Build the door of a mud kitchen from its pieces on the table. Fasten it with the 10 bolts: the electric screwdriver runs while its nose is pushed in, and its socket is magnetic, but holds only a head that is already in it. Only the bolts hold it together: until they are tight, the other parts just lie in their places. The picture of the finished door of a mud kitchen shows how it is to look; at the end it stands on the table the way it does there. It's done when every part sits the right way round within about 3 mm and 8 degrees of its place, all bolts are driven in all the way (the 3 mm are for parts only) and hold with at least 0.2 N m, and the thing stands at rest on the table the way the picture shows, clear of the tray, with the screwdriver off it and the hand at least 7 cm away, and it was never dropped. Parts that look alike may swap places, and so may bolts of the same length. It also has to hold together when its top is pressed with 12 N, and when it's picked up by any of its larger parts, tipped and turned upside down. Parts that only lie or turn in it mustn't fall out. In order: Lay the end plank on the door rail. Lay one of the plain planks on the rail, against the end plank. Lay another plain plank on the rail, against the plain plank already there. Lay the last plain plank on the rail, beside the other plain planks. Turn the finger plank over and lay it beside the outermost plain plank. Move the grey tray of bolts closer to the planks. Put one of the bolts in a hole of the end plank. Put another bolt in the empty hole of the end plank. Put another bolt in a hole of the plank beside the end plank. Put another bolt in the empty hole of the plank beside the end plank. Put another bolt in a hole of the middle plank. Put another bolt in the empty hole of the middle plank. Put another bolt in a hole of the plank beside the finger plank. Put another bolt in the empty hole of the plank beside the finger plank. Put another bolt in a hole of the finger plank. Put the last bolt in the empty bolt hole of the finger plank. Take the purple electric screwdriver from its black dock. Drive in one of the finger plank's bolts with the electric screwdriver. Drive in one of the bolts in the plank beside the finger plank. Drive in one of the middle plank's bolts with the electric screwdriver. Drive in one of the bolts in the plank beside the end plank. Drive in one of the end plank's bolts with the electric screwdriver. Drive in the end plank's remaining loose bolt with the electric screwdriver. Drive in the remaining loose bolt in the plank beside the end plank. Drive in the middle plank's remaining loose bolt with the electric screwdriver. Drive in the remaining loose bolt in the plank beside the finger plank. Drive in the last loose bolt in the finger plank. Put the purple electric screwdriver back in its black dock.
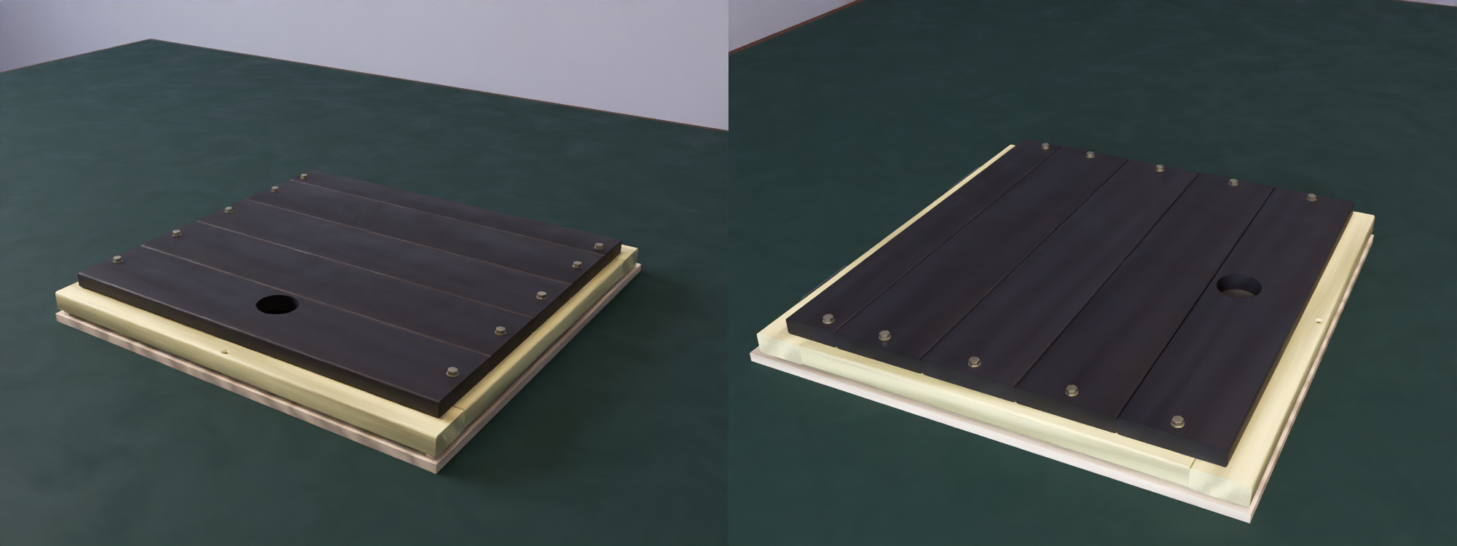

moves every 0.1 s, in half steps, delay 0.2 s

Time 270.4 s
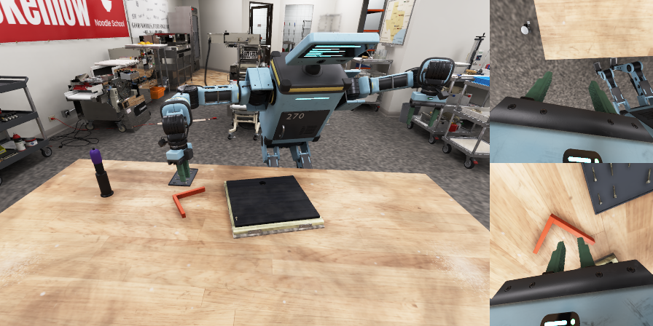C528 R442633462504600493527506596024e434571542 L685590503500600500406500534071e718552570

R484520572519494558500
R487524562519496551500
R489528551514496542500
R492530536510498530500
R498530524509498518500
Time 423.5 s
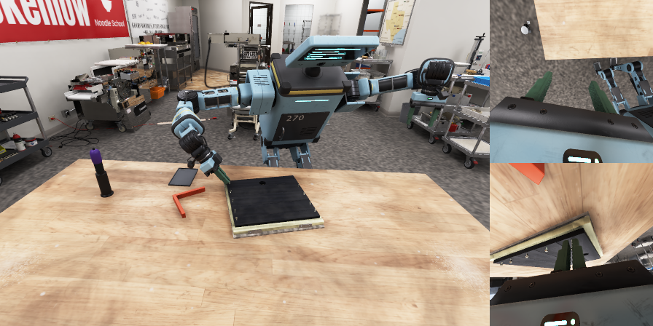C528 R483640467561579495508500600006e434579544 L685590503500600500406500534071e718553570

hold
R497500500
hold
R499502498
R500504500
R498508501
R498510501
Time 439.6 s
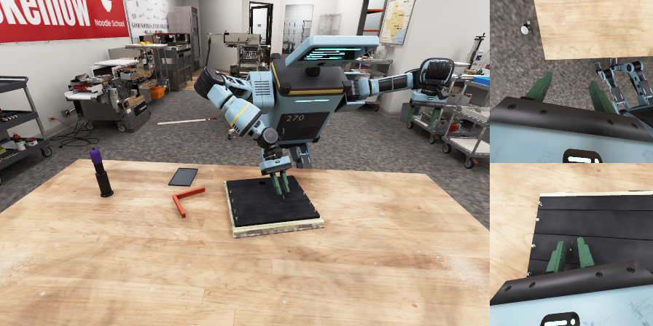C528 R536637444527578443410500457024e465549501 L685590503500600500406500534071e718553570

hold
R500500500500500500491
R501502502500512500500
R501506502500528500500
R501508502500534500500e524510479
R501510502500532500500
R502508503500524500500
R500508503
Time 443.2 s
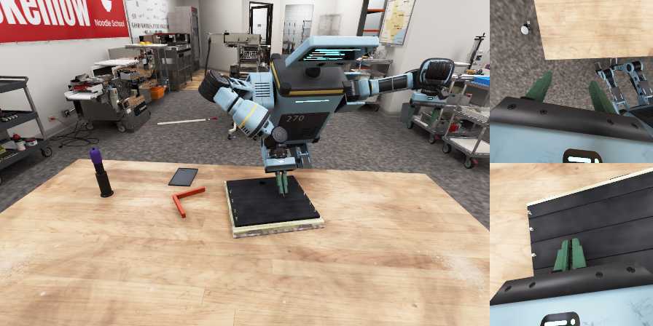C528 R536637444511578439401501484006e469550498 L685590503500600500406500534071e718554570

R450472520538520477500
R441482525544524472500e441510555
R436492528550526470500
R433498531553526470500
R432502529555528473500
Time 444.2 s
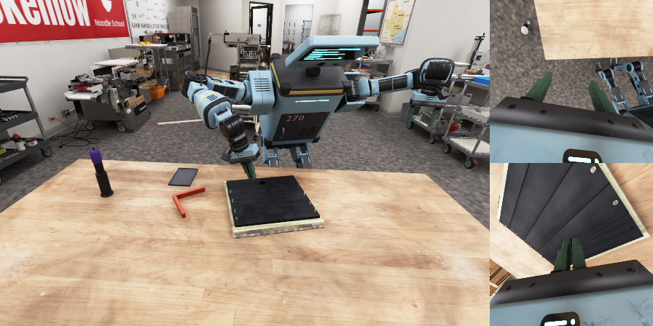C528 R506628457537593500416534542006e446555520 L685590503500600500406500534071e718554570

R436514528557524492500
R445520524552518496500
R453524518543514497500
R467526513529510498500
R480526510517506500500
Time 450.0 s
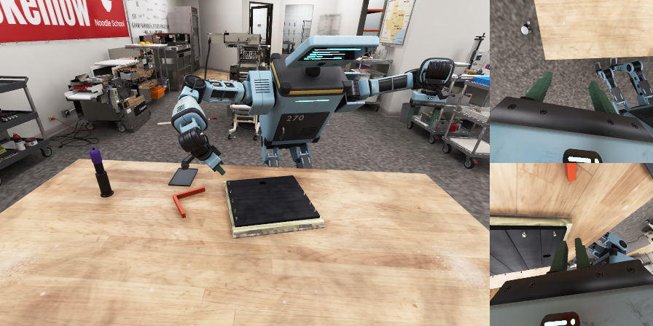C528 R475630473537583541442487580017e444559522 L685590503500600500406500534071e718553570

R431506552492516556500
R430508550489516556500
R435510547487514552500e487626562
R443510543489514546500e496580551
R449508541491512542500e495528544
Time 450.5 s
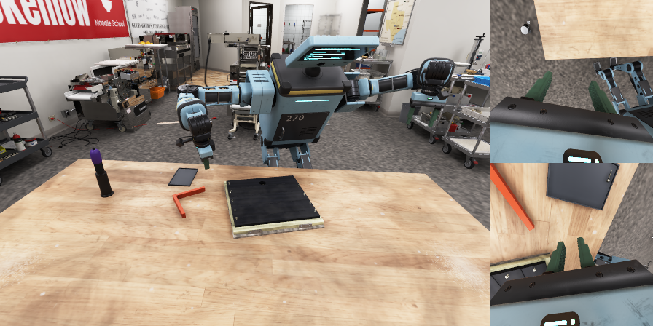C528 R457631486497595532466469589024e434576542 L685590503500600500406500534071e718553570

R451508537490510540500e493504543
R446512541487512542500e493502550
R439514546482514546500e495504559
R438516547481514547500e497500562
R444520545481512544500e498492554
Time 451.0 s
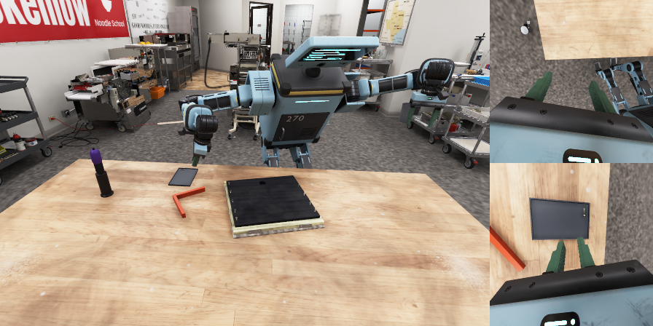C528 R443634497462590523489472595024e433587556 L685590503500600500406500534071e718554570

R454524535483508538500e499486541
R462528529487506530500
R476528518492504519500
R487528512494502509500
R494520505496502505500
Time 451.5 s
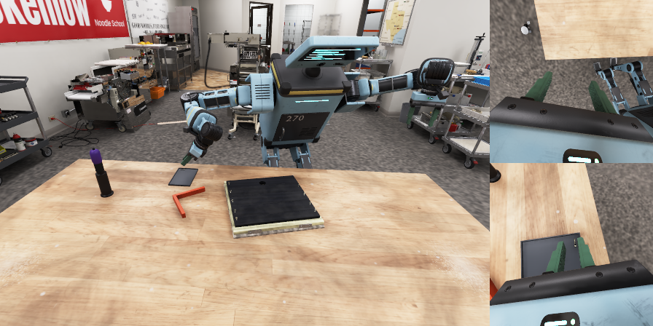C528 R429639508433573514507488599024e432586569 L685590503500600500406500534071e718553570

R498514501
hold
hold
hold
hold
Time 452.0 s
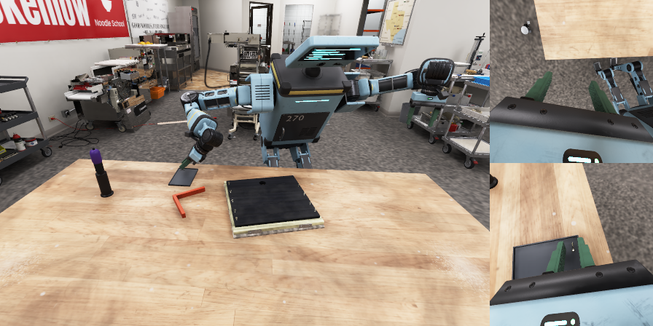C528 R427644509430570513509491599024e432586569 L685590503500600500406500534071e718554570

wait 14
R500502500502500499486
R500506500503502500500
R501510502503504500500
R501510502503506500500
R500510500
R500510500502502499500
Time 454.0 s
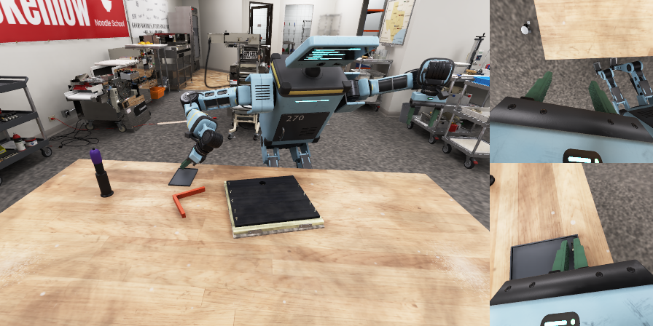C528 R427646509430570515510489599010e432586568 L685590503500600500406500534071e718554570

R501510502
R500510500
R500510500
R500510500
R500500500
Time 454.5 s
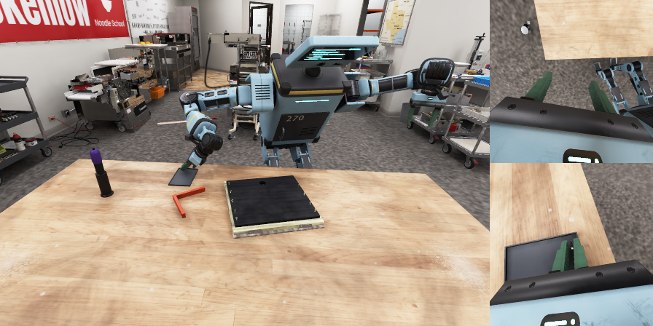C528 R427648510431570517513488598010e432585566 L685590503500600500406500534071e718554570

hold
hold
hold
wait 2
R500500500500500500490
hold
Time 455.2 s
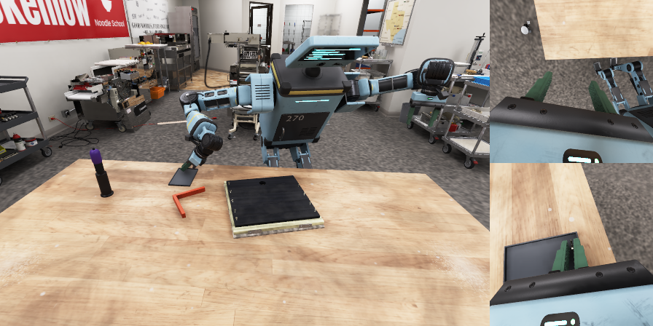C528 R427648509431570517513488598010e432585566 L685590503500600500406500534071e718554570

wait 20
R500500500
R500496500
R500488500
R503474500
R510464500500500497500e499492506
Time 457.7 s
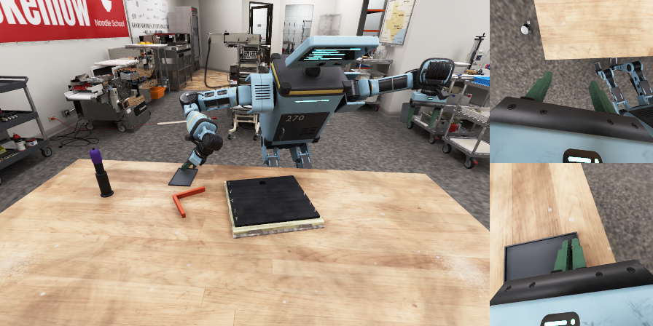C528 R427648509431570517513488598006e432586566 L685590503500600500406500534071e718554570

R524458495500500490500
R540456490501500484500e498492491
R560458483500498480500
R576464481502498476500
R589472475503498470500e499484453
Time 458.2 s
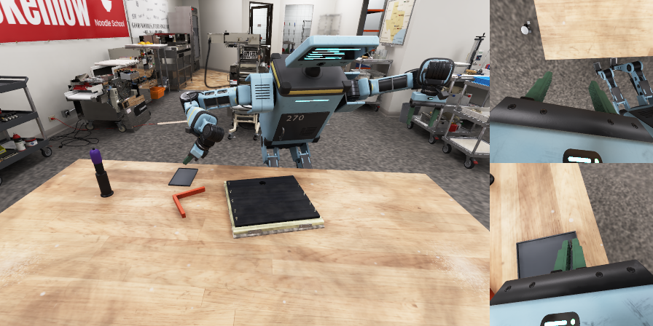C528 R432638508436575517512487599006e432584567 L685590503500600500406500534071e718554570

R600480472502498466500
R604484472499498463500
R605488473501498462500
R608488474501498462500
R610490472499498463500
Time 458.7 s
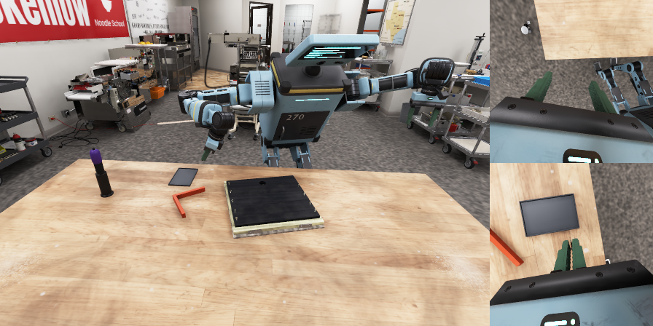C528 R456631502458589516505484599006e432580554 L685590503500600500406500534071e718553570

R608492474499498463500e511474449
R608494474498496461500
R608496471498496461500
R609498468498498461500e518472451
R609500468497498462500
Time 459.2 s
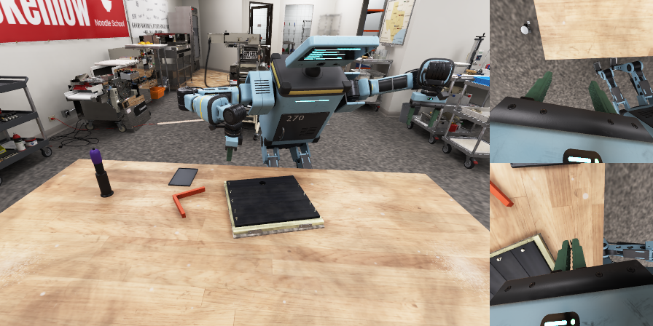C528 R485628495490598516496484599006e435573540 L685590503500600500406500534071e718554570

R609500468497498462500
R608502471497498462500e524484452
R608506471495498461500
R607508469495498461500
R606510470495498464500
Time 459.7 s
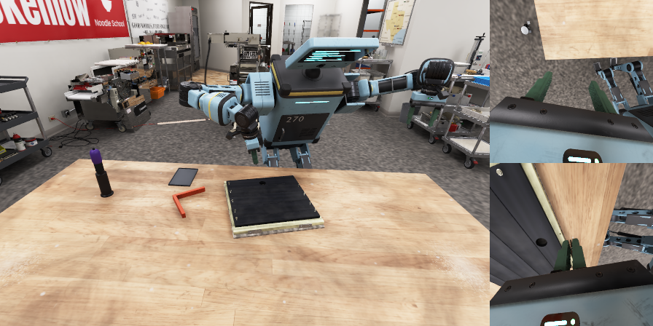C528 R515628487523596514488488599006e441565526 L685590503500600500406500534071e718554570

R600514472495498464500e531508452
R588518474495498466500
R572524479495500474500
R554528485496500481500
R534526489498500487500
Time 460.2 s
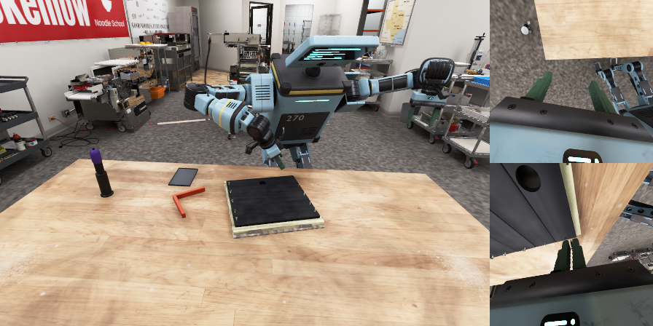C528 R542631480552584512483496598006e449565513 L685590502500600500406500534071e718553570

R520524493500500493500
R508518497
R503512500
hold
hold
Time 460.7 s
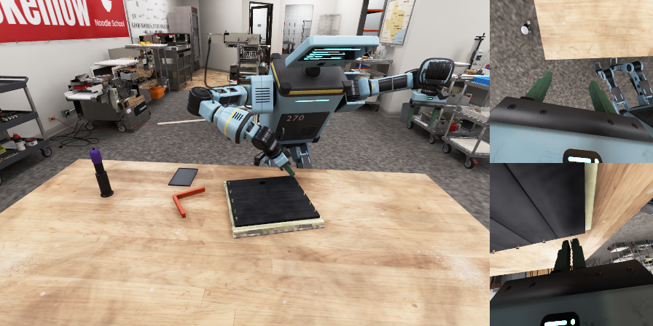C528 R551637478561579511482500598006e454568507 L685590503500600500406500534071e718553570

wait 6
R500502500
R498506501
R498510501
R500508503
R501508502
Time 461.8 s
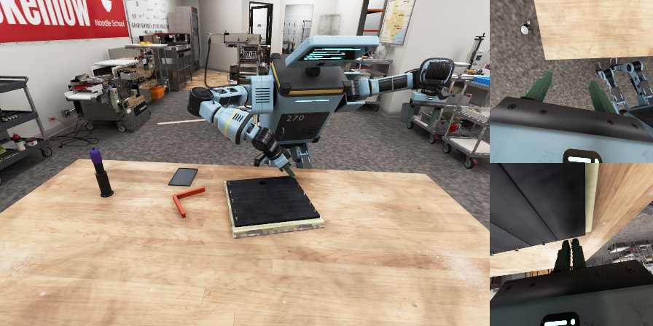C528 R551638478561579511482500598006e454568507 L685590503500600500406500534071e718553570

R500508500e498510501
R500508500
R500508500
R500500500 L500500500
hold
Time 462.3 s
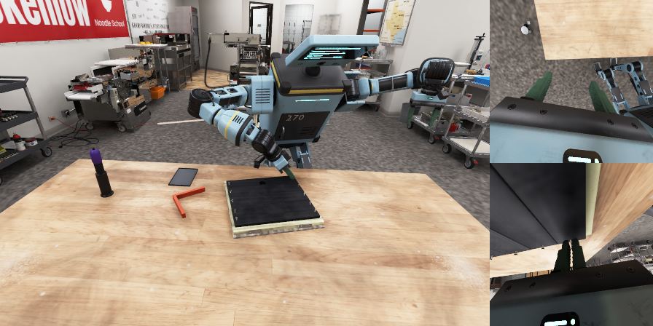C528 R551640478561579511482500598006e454570507 L685590503500600500406500534071e718553570

hold
hold
hold
hold
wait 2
R502500499
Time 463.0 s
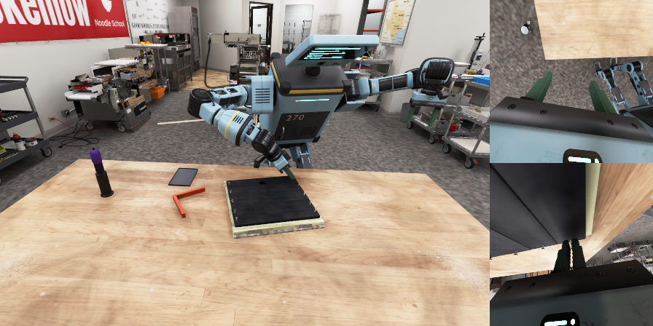C528 R551640478561579511482500598006e454570507 L685590503500600500406500534071e718553570

R503502500e505490496
Le500500500
R500506500e505490496
R498508501 Le499508498
R500498497
L500502500
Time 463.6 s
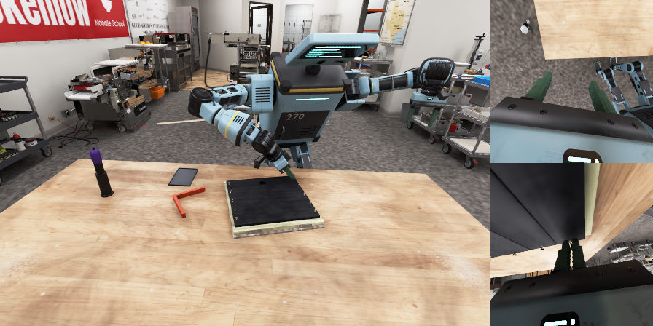C528 R551640478561579511482500598006e454569506 L685589503500600500406500534071e718552570

hold
hold
hold
hold
hold
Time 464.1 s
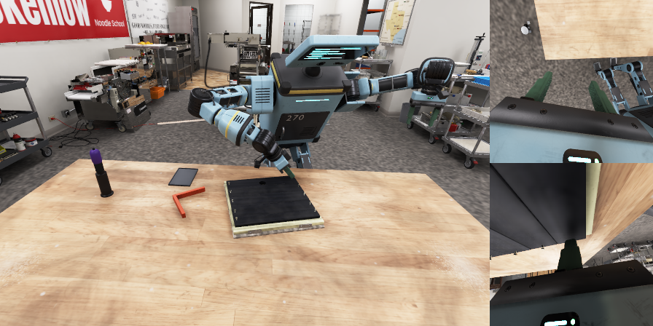C528 R551640478561579511482500598000e454569506 L685589503500600500406500534071e718553570

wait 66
R500498500
R500494500
R500486500500500500526
R500476500
R500468500500500500540
R500460500500500500540
R500458500500500500540
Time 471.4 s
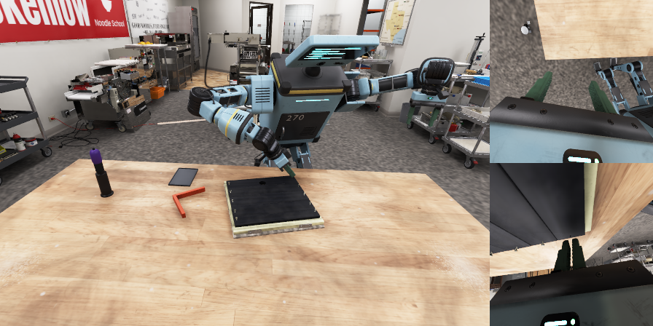C528 R551637478561579511482500598013e454568507 L684589503500600500406500534071e718553570

R500460500500500500528
R500468500
R500478500
R500486500
hold
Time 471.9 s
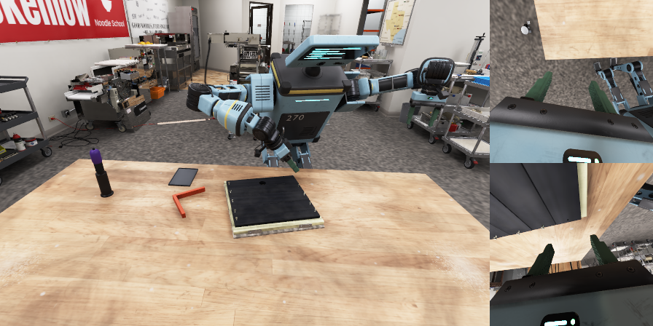C528 R551627478561579511482500598070e453564509 L685589503500600500406500534071e718553570

hold
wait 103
B500499500
B499496500
B498491500
R497500500 B496487500
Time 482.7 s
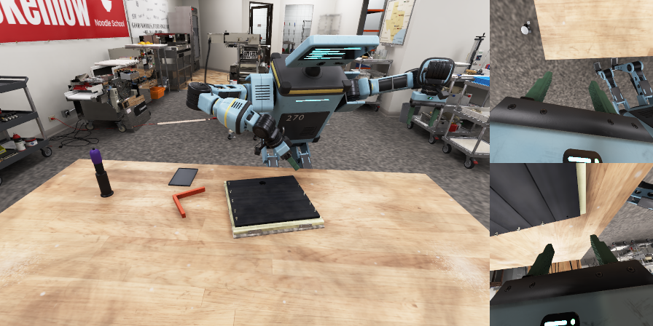C528 R551625478561579511482500598070e452563509 L684590503500600500406500534071e718553570

B495484500
B495481500
B494478500
B493474500
B493471500
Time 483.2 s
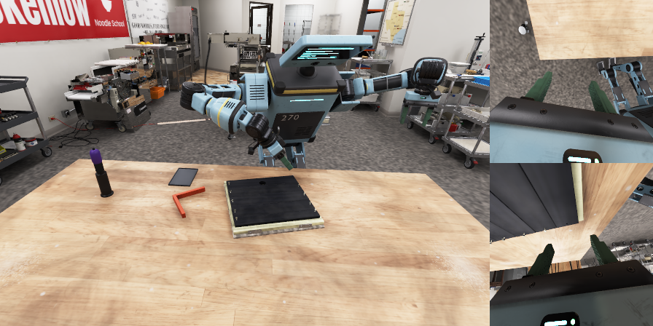C528 R543625479561579511482500598070e445563510 L677589503500600500406500534071e710553570

B492469500
B491468500
B491466500
B490464501
B490462501
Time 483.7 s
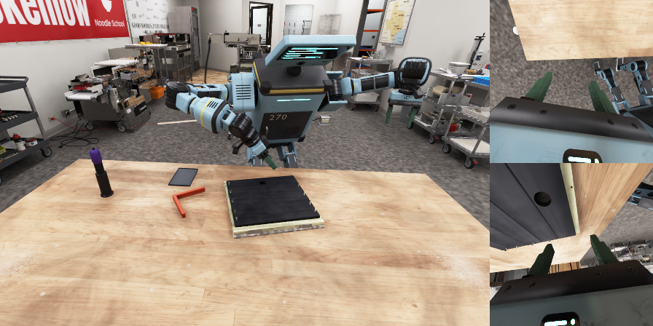C528 R527625480561579511482500598070e429563511 L661590504500600500406500534071e694553572

B490462500
B490461500
B490461500
B490462500
B490463500
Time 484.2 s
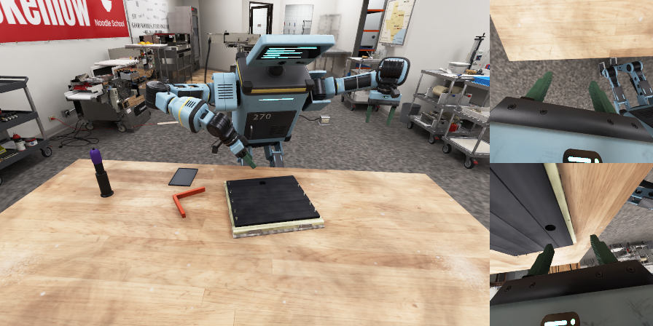C528 R506625482561579511482500598070e408563512 L640590506500600500406500534071e673553573

B490464500
B490465500
B491467500
B492470500
B493472500
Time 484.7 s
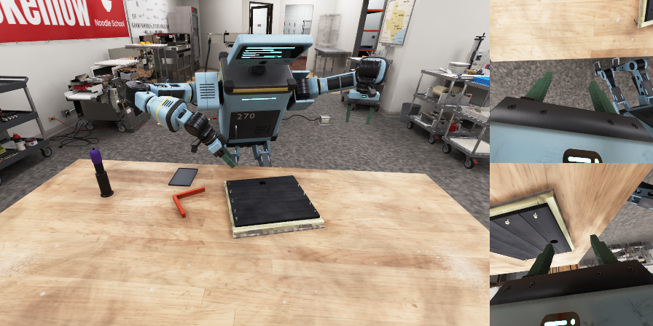C528 R485625483561579511482500598070e387563514 L619589508500600500406500534071e652553575

B493475500
B494478500
B495481500
B496484500
B497487500
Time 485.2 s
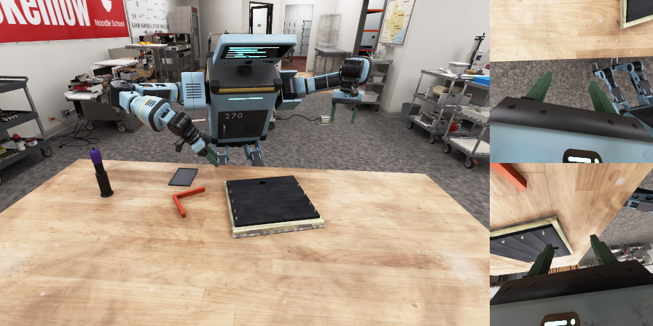C528 R470625484561579511482500598070e372563515 L603589509500600500406500534071e637553576

B498491500
B498496500
hold
hold
hold
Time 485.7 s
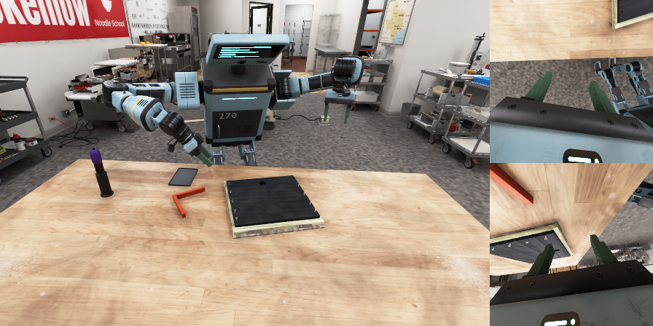C528 R464625485561579511482500598070e365563516 L597589509500600500406500534071e631553577

hold
hold
hold
hold
hold
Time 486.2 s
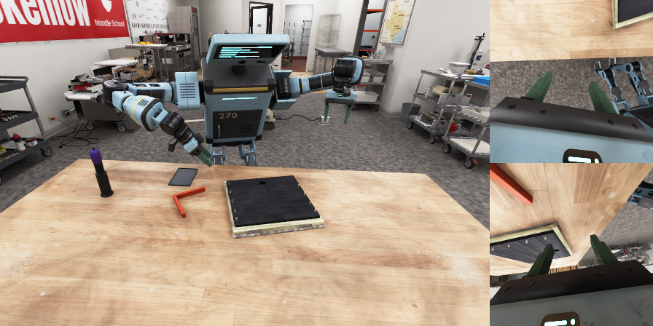C528 R464625485561579511482500598070e365563516 L598589510500600500406500534071e631553577

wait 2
L500500500500500500467
L496506498500504500500
L491512492500510500500
L484524485500520500500
L477536480500528500500
L471552472500538500500
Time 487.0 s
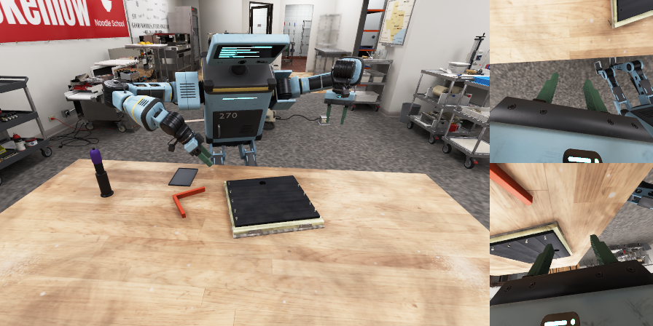C528 R464625485561579511482500598070e365563516 L597591509500600500407500537041e631553576

L465564467500546500500
L459574463500552500500
L458580461500554500500e485510451
L458584461498552501500
L458586461498550501500
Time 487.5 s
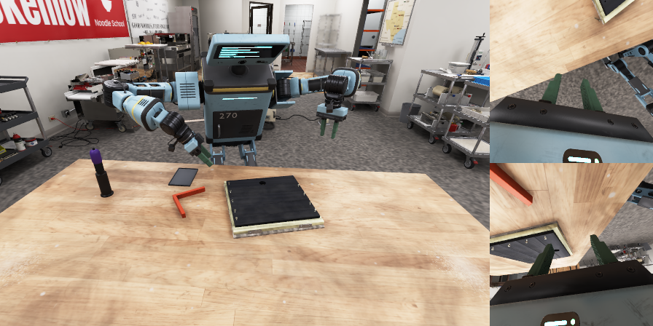C528 R464625485561579511482500598070e365563516 L588606501500600500427500569038e629555566

L462586463500548500500
L465582467498546501500e477524450
Re498504501 L471572472498538501500
L476560478498530501500e482520466
L485544486500520500500
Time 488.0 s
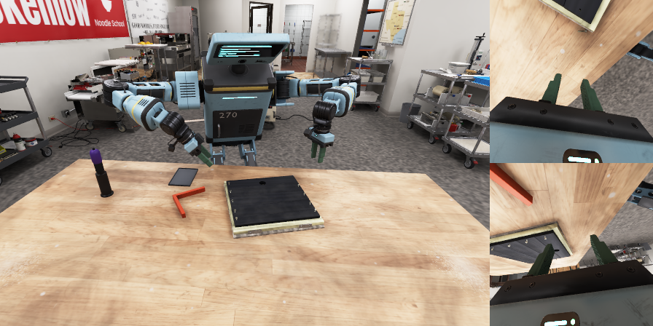C528 R464625485561579511482500598070e366562516 L577629491500600501467499594038e623561552

L490522490497512500500
L496514498500506500500
hold
L500500500
hold
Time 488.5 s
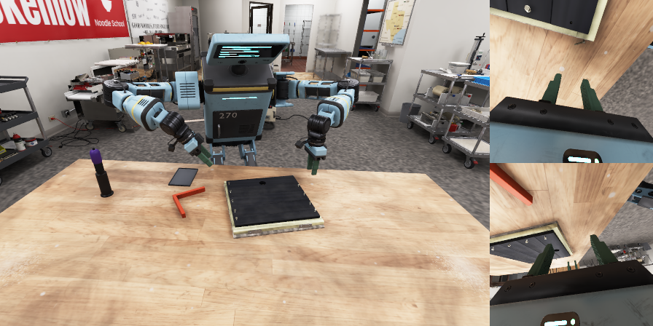C528 R464625485561579511482500598070e365563516 L573639487500600500484500599038e620565546

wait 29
L497502500
L494504499500500500497
L489508498500500500507
L483510498500500500505
L475514496
L469516496
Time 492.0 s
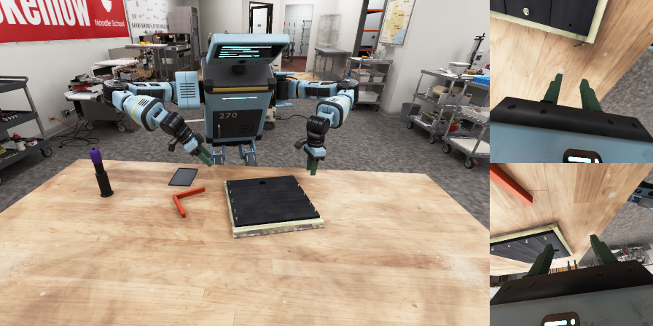C528 R464625485561579511482500598070e365563516 L572640487500600500484500599035e619565545

L468520497
L468520497
L469518498
L474514499498500501503
L482510499
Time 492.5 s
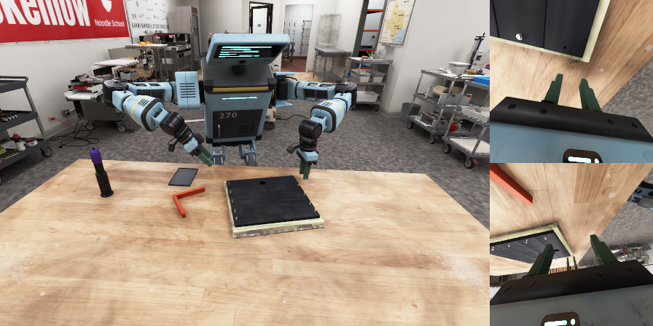C528 R464625485561579511482500598070e365563516 L564645486500600501484499599033e615567540

L489506498500500500496
L494504499
hold
hold
hold
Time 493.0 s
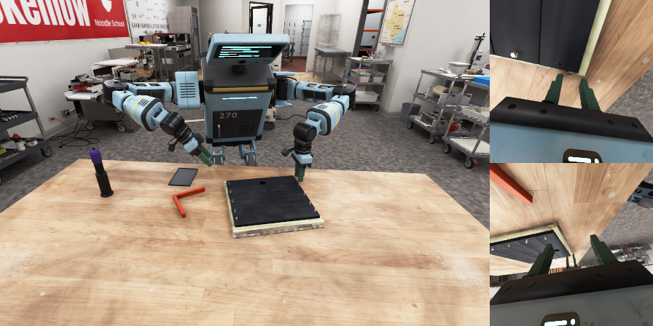C528 R464625485561579511482500598070e365563516 L560647486500600500484500599032e613569537

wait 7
L499502498
L496506498
L494508499
L496508498
L499508498
L500510500
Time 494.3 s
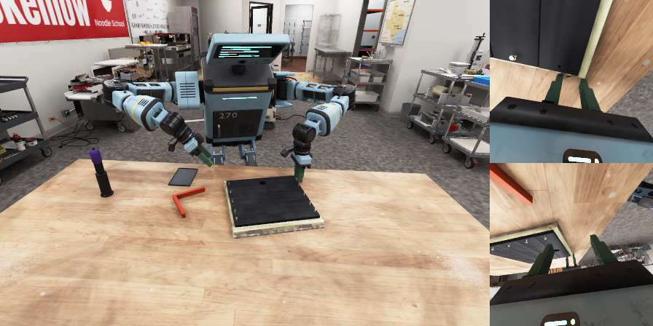C528 R464625485561579511482500598070e365563516 L559648486500600500484500599032e612569536

L500508500
L500508500
L500508500
L500508500
L500508500e498496497
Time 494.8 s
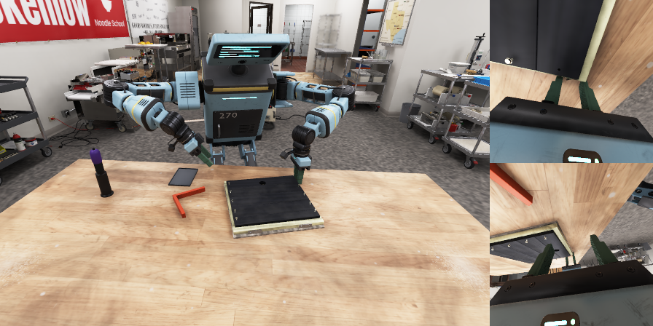C528 R464625485561579511482500598070e365563516 L559651486500600500484500599032e612571536

L500500500e500500500
hold
hold
hold
hold
